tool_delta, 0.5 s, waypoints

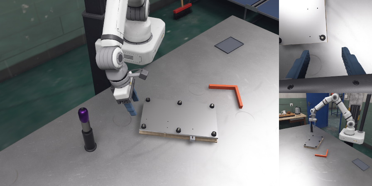R -17 720 659, 32 95 -1, -12 3 -99, 58. Base. Camera 1651, 0 71 71, 100 0 0

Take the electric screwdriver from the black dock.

R451534404491482528500
